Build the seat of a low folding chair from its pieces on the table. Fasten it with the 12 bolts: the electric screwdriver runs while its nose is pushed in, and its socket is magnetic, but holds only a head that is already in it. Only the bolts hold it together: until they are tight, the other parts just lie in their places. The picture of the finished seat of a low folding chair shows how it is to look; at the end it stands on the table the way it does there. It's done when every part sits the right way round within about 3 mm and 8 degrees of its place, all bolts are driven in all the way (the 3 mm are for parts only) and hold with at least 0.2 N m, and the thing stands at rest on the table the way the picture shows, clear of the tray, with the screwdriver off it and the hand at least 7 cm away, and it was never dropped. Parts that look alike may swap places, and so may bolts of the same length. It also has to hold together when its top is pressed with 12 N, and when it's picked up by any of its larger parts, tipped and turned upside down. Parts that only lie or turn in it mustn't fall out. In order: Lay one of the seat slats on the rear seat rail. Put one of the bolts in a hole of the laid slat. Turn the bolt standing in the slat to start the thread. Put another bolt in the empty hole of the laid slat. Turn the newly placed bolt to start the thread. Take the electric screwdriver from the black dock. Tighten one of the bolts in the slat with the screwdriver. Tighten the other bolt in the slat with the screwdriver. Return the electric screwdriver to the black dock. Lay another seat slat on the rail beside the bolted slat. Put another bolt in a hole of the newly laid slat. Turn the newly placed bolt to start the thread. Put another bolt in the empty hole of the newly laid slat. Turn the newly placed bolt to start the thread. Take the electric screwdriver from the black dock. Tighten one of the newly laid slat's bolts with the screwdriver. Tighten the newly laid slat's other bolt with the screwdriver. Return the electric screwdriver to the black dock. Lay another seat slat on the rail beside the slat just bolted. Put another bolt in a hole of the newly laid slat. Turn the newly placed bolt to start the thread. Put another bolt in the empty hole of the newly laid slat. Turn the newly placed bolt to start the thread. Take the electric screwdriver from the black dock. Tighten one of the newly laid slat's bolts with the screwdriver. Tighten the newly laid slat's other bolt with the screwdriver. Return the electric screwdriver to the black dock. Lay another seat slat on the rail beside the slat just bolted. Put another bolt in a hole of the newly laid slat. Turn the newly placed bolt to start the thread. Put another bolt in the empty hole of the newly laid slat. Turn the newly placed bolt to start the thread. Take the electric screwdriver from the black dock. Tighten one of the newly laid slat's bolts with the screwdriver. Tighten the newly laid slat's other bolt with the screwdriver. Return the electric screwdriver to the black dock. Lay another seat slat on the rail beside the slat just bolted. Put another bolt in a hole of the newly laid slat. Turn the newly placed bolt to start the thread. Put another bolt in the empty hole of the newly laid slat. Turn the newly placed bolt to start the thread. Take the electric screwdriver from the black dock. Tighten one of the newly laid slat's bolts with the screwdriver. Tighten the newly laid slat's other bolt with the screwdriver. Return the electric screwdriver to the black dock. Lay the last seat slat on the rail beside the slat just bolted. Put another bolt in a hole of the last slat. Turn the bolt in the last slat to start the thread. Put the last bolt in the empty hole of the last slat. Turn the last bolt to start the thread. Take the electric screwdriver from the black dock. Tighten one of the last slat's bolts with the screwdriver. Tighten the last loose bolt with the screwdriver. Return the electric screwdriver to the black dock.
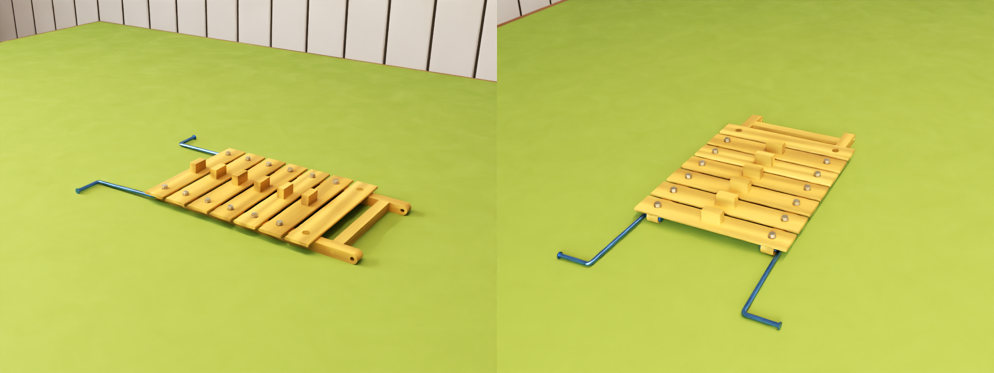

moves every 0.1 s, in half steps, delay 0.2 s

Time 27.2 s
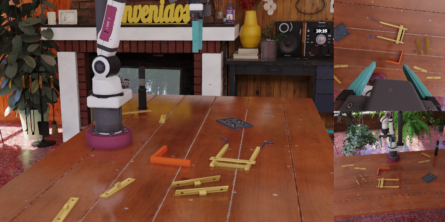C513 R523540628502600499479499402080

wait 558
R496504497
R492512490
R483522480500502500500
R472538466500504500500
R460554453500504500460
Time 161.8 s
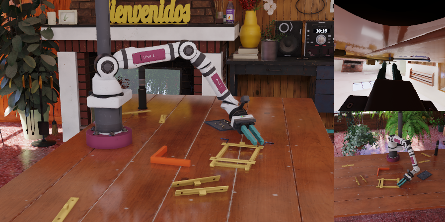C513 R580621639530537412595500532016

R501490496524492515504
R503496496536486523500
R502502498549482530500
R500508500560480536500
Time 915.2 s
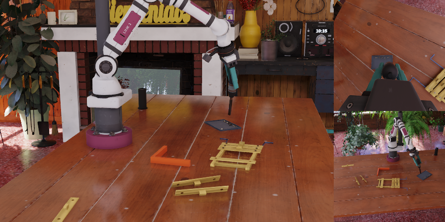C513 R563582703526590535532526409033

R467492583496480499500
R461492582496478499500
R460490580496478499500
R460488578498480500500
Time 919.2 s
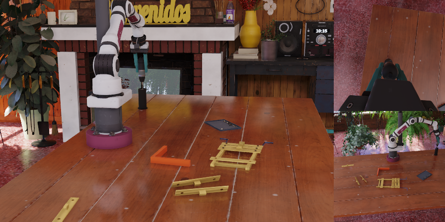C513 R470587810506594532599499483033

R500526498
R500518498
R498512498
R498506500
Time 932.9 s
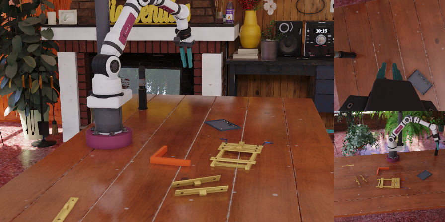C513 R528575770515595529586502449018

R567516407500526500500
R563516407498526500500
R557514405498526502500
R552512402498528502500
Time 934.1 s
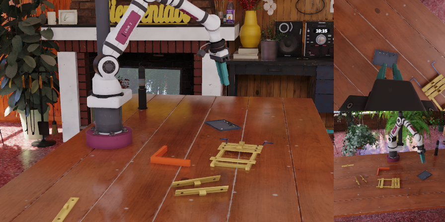C513 R559585708526595516541504409018

R514520387498534502500
R511522384498534502500
R509524383498534502500
R506522385498534502500
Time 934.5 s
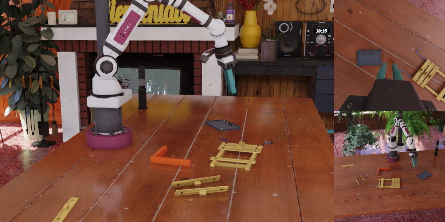C513 R562588687528595511521505402018

R502518384498536502500
R499518384498536502500
R492518386498536502500
R485516389498534502500
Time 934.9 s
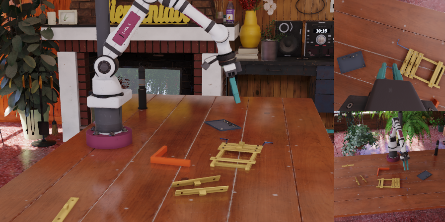C513 R563593660528596503493505400018

R481516392497534504500
R480516394497536504500
R476520393498536502500
R471522390498534502500
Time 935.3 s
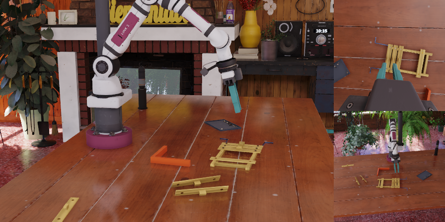C513 R559596637526596496468505405018

R465518389498534502500
R463514389498534502500
R458514392498534502500
R450516394497534504500
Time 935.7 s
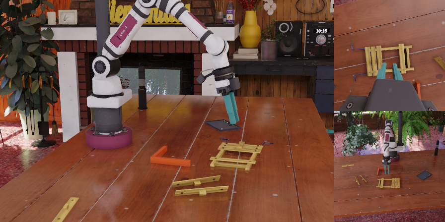C513 R553599617524597491448505414018

R445518397497532504500
R443518399498532502500
R442518401498530502500
R440518401497530504500
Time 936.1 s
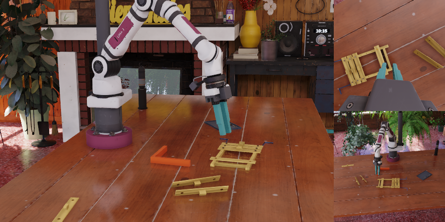C513 R540603593520597485428504431018

R435518406499530504500
R432518409498530502500
R429518415498528502500
R426518420497528504500
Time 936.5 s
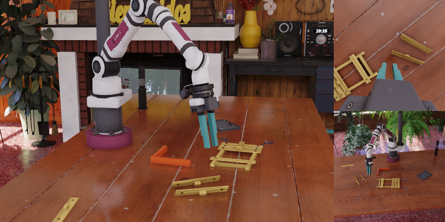C513 R529606575515597482416503446018

R421514425497526504500
R419512427498526502500
R416516428500524502500
R414518430499524504500
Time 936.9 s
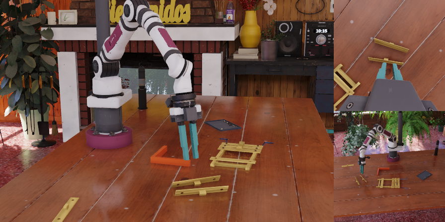C513 R510610557510597479406502466018

R409516433497524504500
R407512435498522502500
R406510439498520502500
R403510442500520502500
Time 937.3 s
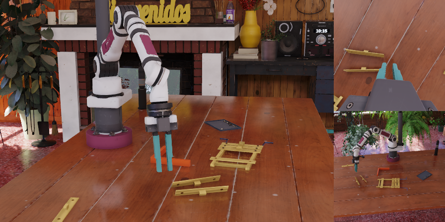C513 R492613543505597478402501482018

R402512448499518504500
R399514454497518504500
R394516457498518502500
R392516460498516502500
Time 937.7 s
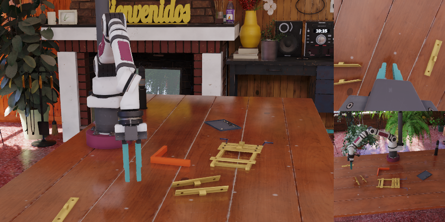C513 R471615532501598478400500495018

R390516466500516502500
R394514471499514504500
R405512477499512504500
R422514484498510502500
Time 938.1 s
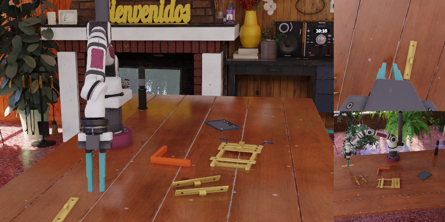C513 R451618526499598478400500505018

R445514489498506502500
R465514493500504502500
R482514498
R494512501
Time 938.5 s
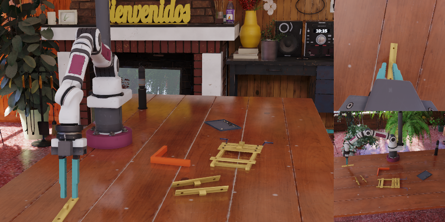C513 R435621523497597478401499511018

R498510502
R498506502
hold
hold
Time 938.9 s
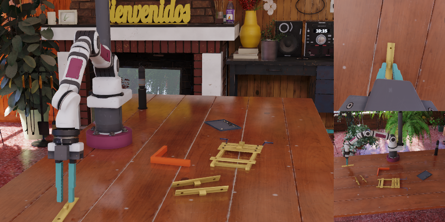C513 R434623523496597478401499512018

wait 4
R500502500
hold
R500500500
hold
hold
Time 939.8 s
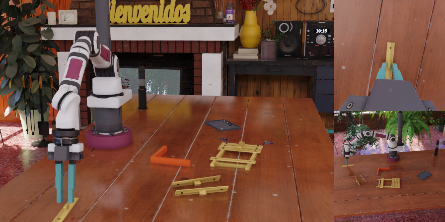C513 R434624523496597478401499512018

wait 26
R500502500
R500504500
R500508500
R500512500
R498512498
R498510498
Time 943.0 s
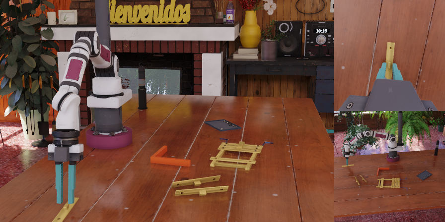C513 R434625523496597478401499512018

R500508500
R500508500
hold
hold
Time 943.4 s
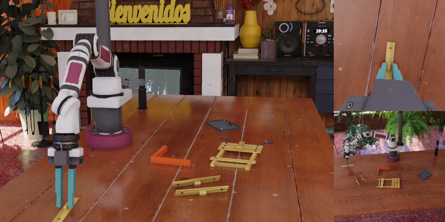C513 R434627523496597478401499512018

R502500502500500500496
hold
R500500500500500500496
hold
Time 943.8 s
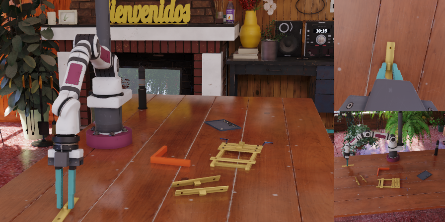C513 R434627523496597478401499512014

R500500500500500500497
R500500500
hold
hold
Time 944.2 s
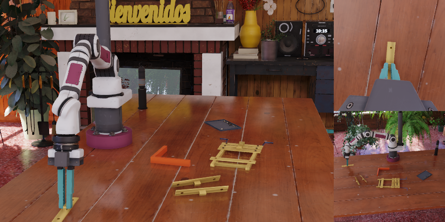C513 R434627523496597478401499512007

R500500500500500500497
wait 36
R500498500
R500496502
R500490502
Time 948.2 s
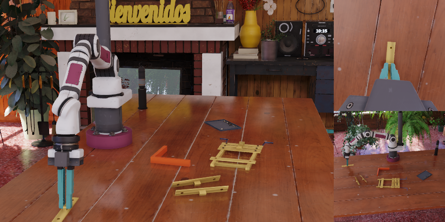C513 R434627523496597478401499512007

R504484503
R511480508500498500500
R521480516500496500500
R539480532500492500500
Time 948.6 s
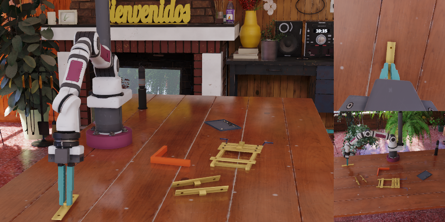C513 R435624524496597478401499511007

R558482546500488500500
R572486557500484500500
R581492563502480500500
R588494570502478498500
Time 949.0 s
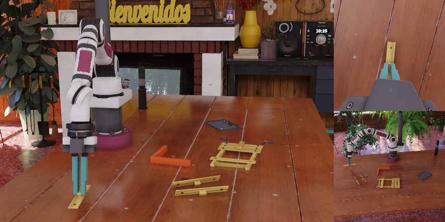C513 R446621533498597476400499503007

R592494573502476498500
R589492575502472498500
R587490574502470498500
R585488574502470500500
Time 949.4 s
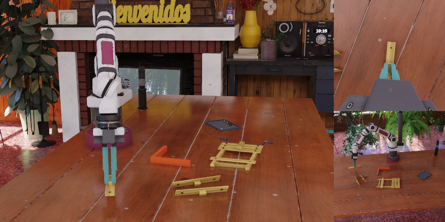C513 R462619546501597476401498488007

R585488574502468500500
R586490572502468498500
R590494573504466499500
R590496573504466499500
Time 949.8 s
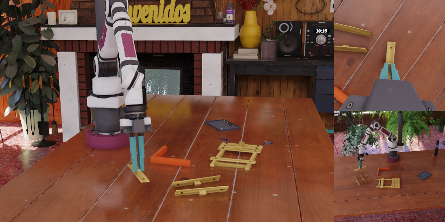C513 R480617561506597477406498466007

R590496571502466498500
R586498572502466498500
R583500576502466498500
R583500576502466498500
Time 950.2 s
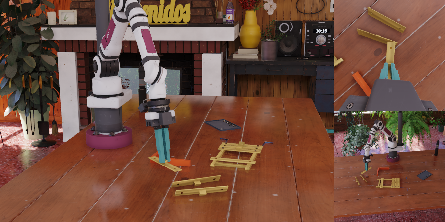C513 R501616578511597480419498442007

R586498572502466498500
R588498572502466498500
R588498572502468498500
R590498573502470498500
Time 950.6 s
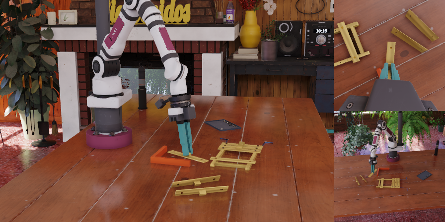C513 R516616591515597483433497426007

R592500573502472498500
R592504573503474496500
R588506572501476496500
R584508572500478498500
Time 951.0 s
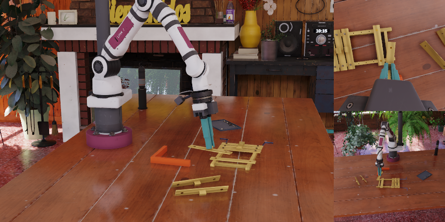C513 R537616608518598488452498413007

R579510567502480498500
R565514554502484498500
R549518540503490496500
R530522524503494496500
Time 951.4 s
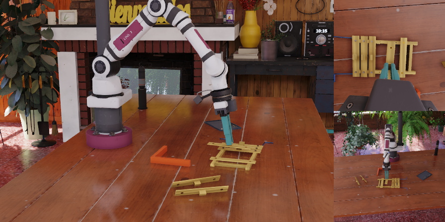C513 R551617620519598490463498407007

R516522511
R507520505
R504516503
R502510502
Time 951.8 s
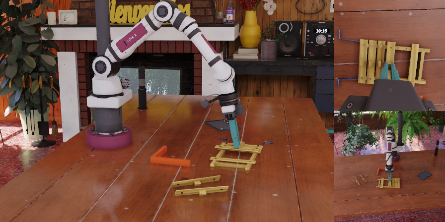C513 R557622624521598492467499406007

hold
hold
hold
hold
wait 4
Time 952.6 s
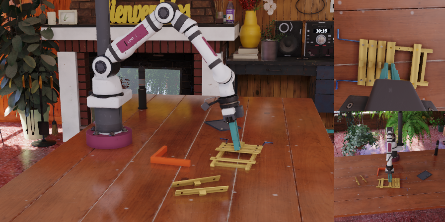C513 R557624625521597492467499406007

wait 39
R500502500
R502502500
hold
R502502500
R502502500
R502502500
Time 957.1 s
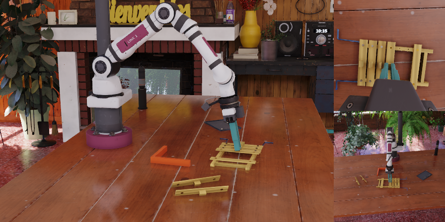C513 R558624625521597492467499406007

R500504500
R500504500
R500504500
hold
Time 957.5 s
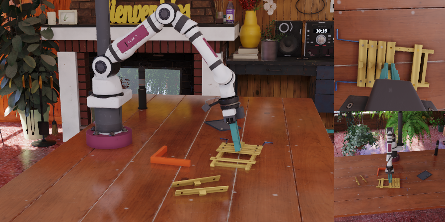C513 R558625625521597492467499406007

R500502500
R500502500
R500502500
R500504500
hold
hold
hold
R500502500
hold
R500504500
hold
hold
R500502500
hold
hold
R500504500
hold
hold
hold
R500502500
hold
hold
R500504500
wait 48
R500502500500500500509
hold
R500500500
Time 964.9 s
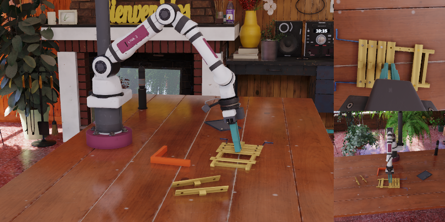C513 R558625625521597492467499406007

hold
R500500500
hold
hold
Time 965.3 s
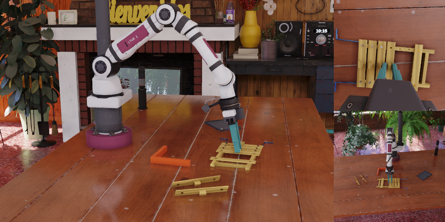C513 R558625625521597492467499406016

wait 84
R500498500
R500496500
R500490500
R500482500
R501478504
R501476516500498502500
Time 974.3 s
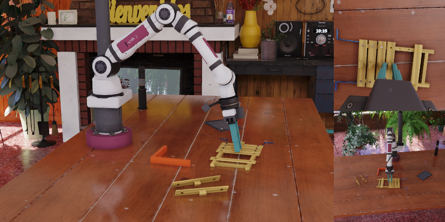C513 R558624625521597492467499406016

R499478535
R497484558500496502500
R496494583501492504505
R496502601501490506500
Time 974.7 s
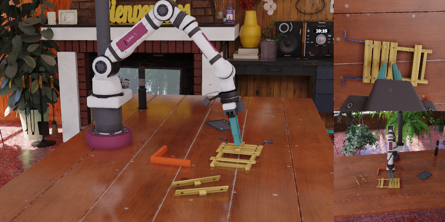C513 R558619628521598492468499405016

R497508609501488506500
R496510611503486507500
R498508612503484507497
R499504616503484507500
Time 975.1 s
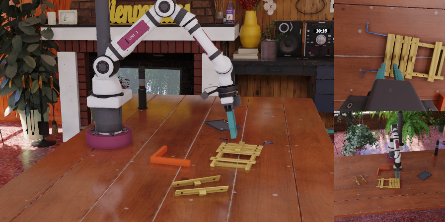C513 R557619651517598492475497403021

R499500616503484507500
R498498616502484509500
R496500615504484509500
R498504614505484507500
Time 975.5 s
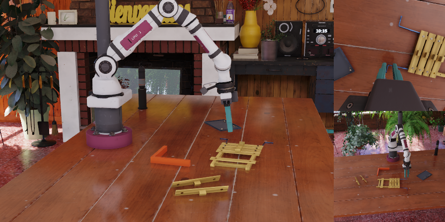C513 R557620672514599494485496401018

R499508610505482507500
R501508610503484507500
R504506613503486507500
R503502617503486507500
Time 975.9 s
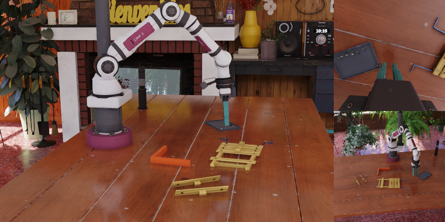C513 R557620699508600497499497400018

R502500613503488505500
R501504600503490505500
R500508582504492503500
R501510557504494501500
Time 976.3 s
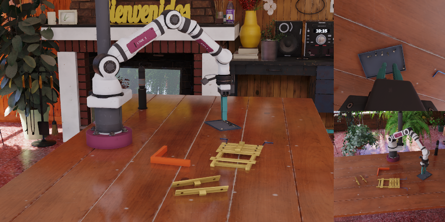C513 R557621722503600497508497400018

R503512535
R505514517
R503512505
R502508500
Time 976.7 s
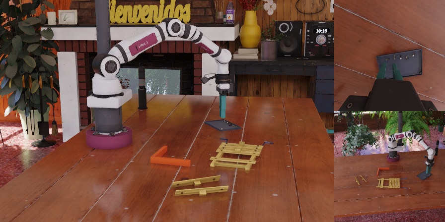C513 R557623733502600498511498401018

R502506500
hold
hold
hold
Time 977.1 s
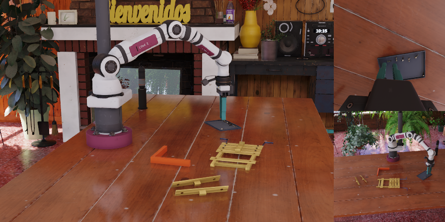C513 R558625733502600499511498401018

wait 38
R500502500
R500504502
R500506502
R500508502
R500508502
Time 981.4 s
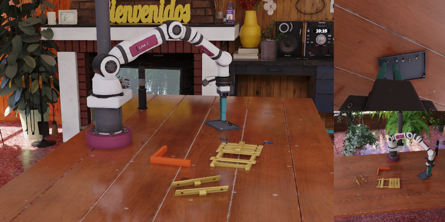C513 R558625733502600499511499401018

R500508500
R502508500
R502506498
hold
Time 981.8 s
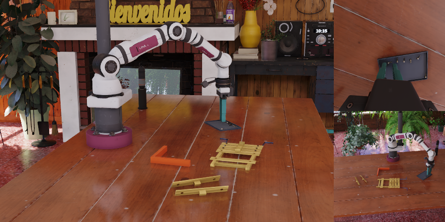C513 R558627734502600499511498401018

hold
R500500500500500500494
hold
hold
hold
